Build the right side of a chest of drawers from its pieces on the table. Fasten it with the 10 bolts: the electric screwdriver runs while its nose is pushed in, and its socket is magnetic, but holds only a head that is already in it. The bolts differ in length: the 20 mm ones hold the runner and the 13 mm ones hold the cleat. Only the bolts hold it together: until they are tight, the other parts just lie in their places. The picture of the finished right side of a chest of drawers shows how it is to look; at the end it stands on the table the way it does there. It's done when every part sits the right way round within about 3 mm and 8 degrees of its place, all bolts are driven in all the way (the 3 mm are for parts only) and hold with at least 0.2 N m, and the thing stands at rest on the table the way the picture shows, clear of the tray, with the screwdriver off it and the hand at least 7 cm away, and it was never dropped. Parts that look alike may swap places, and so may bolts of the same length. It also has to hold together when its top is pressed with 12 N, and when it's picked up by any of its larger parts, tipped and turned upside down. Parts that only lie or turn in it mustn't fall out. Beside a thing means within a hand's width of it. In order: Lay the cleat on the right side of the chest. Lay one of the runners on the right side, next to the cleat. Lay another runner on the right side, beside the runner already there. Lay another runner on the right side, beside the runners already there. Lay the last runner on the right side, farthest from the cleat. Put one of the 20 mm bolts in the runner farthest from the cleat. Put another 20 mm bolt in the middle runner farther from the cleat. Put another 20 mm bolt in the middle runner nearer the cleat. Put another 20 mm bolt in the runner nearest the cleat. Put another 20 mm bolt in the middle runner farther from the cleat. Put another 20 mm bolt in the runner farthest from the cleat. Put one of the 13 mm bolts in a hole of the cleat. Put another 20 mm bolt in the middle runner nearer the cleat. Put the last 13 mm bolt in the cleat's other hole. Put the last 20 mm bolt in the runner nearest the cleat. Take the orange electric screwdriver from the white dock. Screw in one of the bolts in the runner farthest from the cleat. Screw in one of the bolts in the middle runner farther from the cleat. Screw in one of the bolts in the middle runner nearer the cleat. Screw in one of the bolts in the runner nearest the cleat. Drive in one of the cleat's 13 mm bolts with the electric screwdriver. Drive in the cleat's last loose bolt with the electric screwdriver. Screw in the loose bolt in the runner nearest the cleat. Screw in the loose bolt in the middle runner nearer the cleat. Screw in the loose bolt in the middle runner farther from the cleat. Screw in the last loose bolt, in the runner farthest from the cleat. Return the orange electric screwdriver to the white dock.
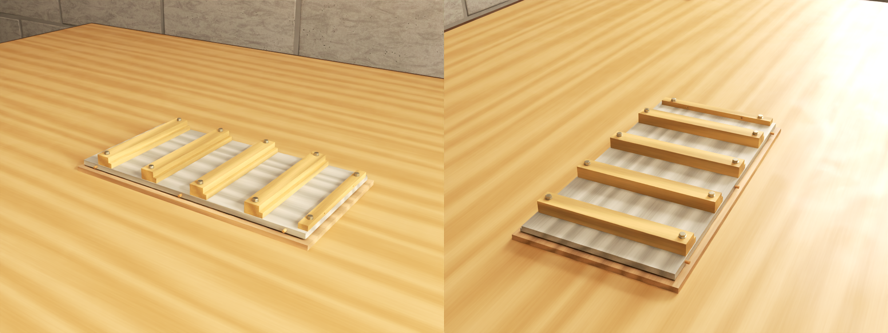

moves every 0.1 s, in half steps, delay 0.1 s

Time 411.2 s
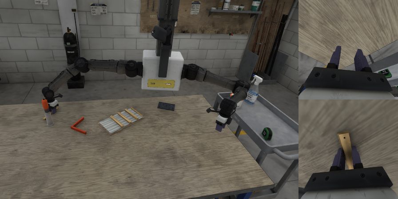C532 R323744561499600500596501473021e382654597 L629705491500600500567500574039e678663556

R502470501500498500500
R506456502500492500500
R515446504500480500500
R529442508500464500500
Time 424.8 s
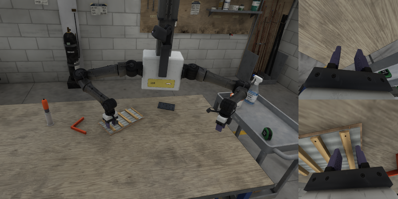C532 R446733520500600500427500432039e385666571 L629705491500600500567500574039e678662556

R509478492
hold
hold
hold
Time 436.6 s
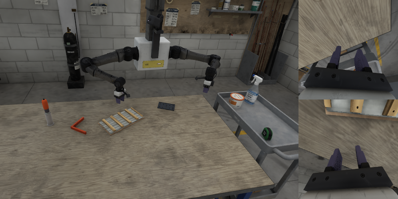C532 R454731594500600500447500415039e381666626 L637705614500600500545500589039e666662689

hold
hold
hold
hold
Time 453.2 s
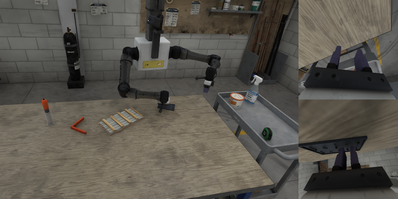C532 R546739602506582558401500511014e463701591 L637705613500600500545500589039e667662689

R500512500
hold
R500502500
R500502500500500500495
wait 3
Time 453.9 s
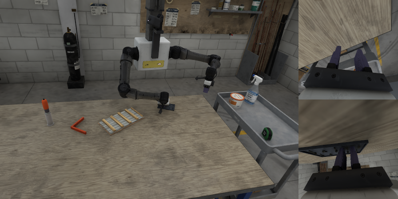C532 R546740602506581558401500510014e463701591 L637705613500600500545500589039e667662689

hold
R502502501500500500497
hold
hold
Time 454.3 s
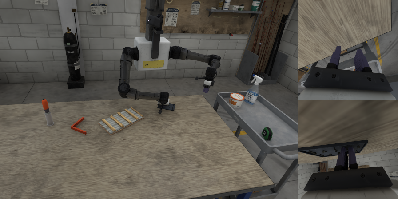C532 R546740601506582558401500511006e463701591 L637705613500600500545500589039e667662689

hold
R500502500500500500497
hold
R500502500500500500504
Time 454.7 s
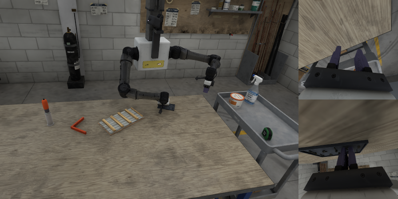C532 R546740601506581558401500511006e463701591 L637705613500600500545500589039e667662689

hold
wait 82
R500500500500500500490
R500494500
R497486498499502502500
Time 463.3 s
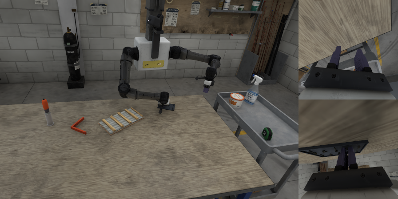C532 R546740601506581558401500511006e463701591 L637705613500600500545500589039e667662689

R488476486495506504500
R475474471493510508500
R456478453489516514500
R442484437483522520500
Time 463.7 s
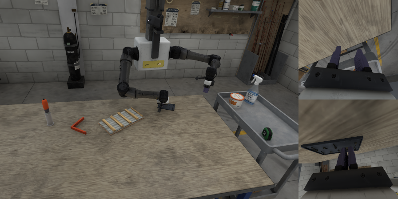C532 R542736597506584554401497516006e458697589 L637705613500600500545500589039e667662689

R432490426479526523500
R427494423478528524500
R425498419479528527500e455460489
R425498419479528527500
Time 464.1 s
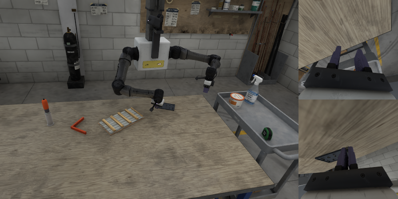C532 R528734582500591540408484536006e448689587 L637705613500600500545500589039e667662689

R425496419477528526500
R424496421477528526500
R424496421477530526500
R424496421477530526500
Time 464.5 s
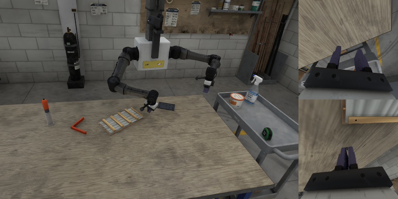C532 R511733565489596527422475558006e441683586 L637705613500600500545500589039e667662689

R427496421477528526500
R424496421477528526500
R425494422477528526500
R425494422477528526500e494474494
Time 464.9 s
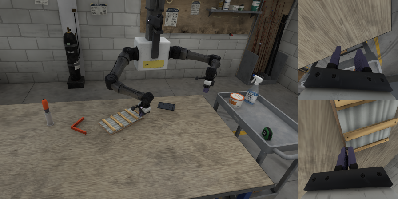C532 R495732548476596515442473577006e438679585 L637705613500600500545500589039e667662689

R425494422477528526500
R424492421477528523500
R423492423477528526500
R423496426477528526500
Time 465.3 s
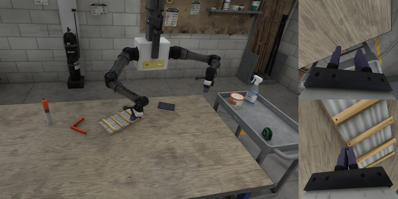C532 R479730531461592506464479591006e439675584 L637705613500600500545500589039e667663689

R428496426478528524500
R434500432479524523500
R445506448484518518500
R459514463487514513500
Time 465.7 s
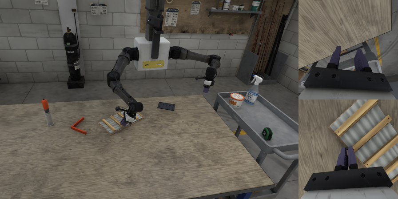C532 R463730516446584503486488598006e445674582 L637705613500600500545500589039e667663689

R475516480493508508500
R491514492
R498510499
hold
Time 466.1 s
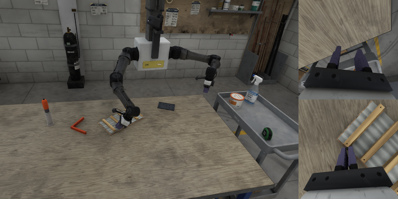C532 R458732513442582502492492599006e448675582 L637705613500600500545500589039e667663689

hold
hold
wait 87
R498500499
R491502499
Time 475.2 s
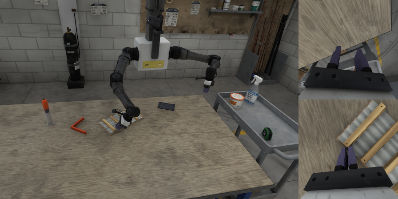C532 R458733513442582502491492599006e448675582 L637705613500600500545500589039e667663689

R487506499
R484508500
R484506500
R488502500
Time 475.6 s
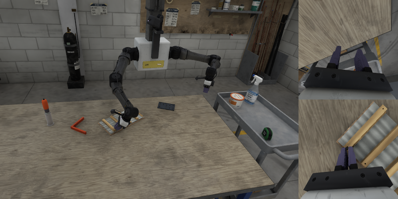C532 R455734513442582502491492599006e446676582 L637705613500600500545500589039e667663689

R495502501
R499504502
R499506502
hold
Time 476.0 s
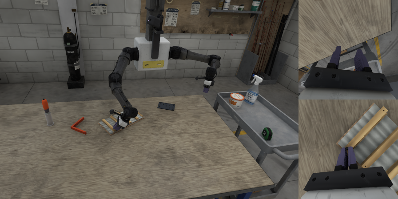C532 R454735513442582502491492599006e446676583 L637705613500600500545500589039e667663689

hold
R497502501
hold
R497502501
R497502501
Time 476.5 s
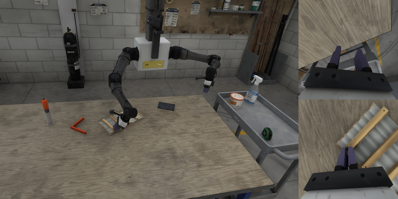C532 R454735513442582502491492599006e445676583 L637705613500600500545500589039e667663689

hold
R497502501500502504500
R500502500499502513500
R500502500501500517500
R500502500500500512500
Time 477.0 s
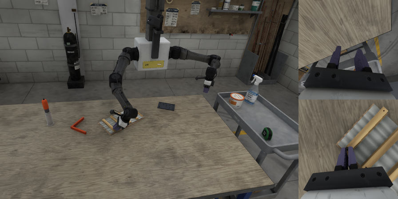C532 R454735513438578502493492599006e449677582 L637705613500600500545500589039e667663689

R500500500500500504500
hold
hold
hold
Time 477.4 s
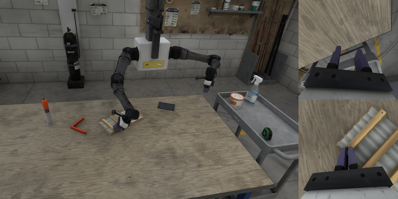C532 R454735513435576502493491599006e450677582 L637705613500600500545500589039e667663689

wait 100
R500502500500500504500
R500502500499500509500
R500504500501500514500e527500498
R502504501501500517500
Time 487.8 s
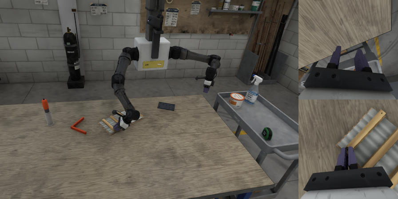C532 R454736513431572502493491599006e453678582 L637705613500600500545500589039e667663689

R502504501501500517500
R502504501500500512500
R500502500500500507500
R500502500501500503508
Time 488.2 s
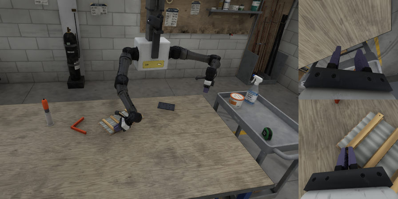C532 R454736513424565503494490599006e458679582 L637705613500600500545500589039e667663689

hold
R499502502500500500514
R499502502500500500505
R500500500
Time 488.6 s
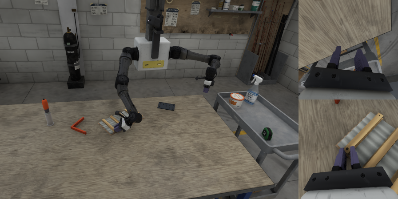C532 R454737513424565503494489599020e458679582 L637705613500600500545500589039e667663689

R500498500500500500494
R500494500
R501486503
R509480508502496497500
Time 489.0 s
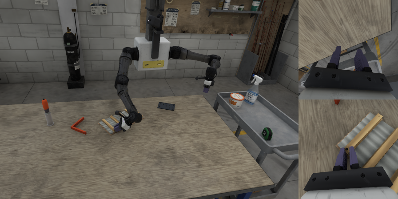C532 R454735513424565503494489599011e457678582 L637705613500600500545500589039e667663689

R524478522508492491500
R540482538511488486500
R558490554515484479500
R570498566520482475500
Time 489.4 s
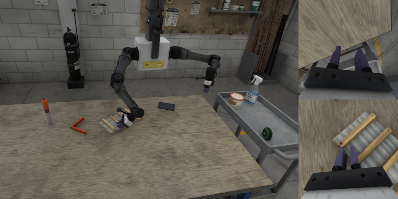C532 R462732520431572501484483597014e447675582 L637705613500600500545500589039e667663689

R578500573523480474500
R580502576523478474500e476494504
R578502575522478471500e484484500
R579502574522478471500
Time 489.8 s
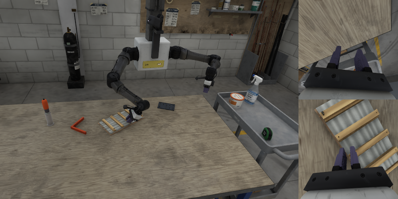C532 R479732536446584503465474590014e441674583 L637705613500600500545500589039e667662689

R578504575524478472500
R581504579524478472500
R582502577525480471500
R582500577525478471500e511514502
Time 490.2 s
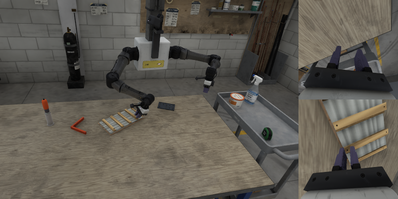C532 R496732552463592510445469578014e441677584 L637705613500600500545500589039e667662689

R580502576522478471500
R580500576522478471500
R581500579524478472500
R581498579522478471500
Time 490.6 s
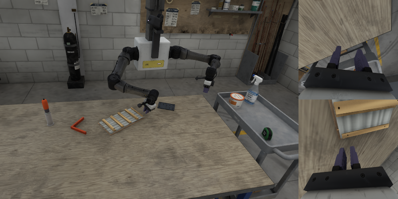C532 R513732568479596521427471562014e445681584 L637705613500600500545500589039e667662689

R580498576522478471500
R579498578522478471500
R581498579522478471500e539526505
R579498578523478474500
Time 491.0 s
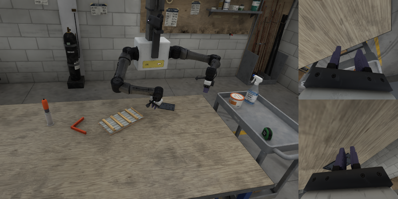C532 R530732585495594534413479545014e452687585 L637705613500600500545500589039e667662689

R577496577523478474500
R576496576522480471500
R574498575522480471500
R566502568520480475500
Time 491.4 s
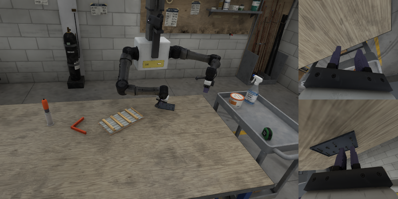C532 R546731601506587549404491528014e462694588 L637705613500600500545500589039e667662689

R556508555514484480500
R540510538511490486500
R521510520507494492500
R506510509
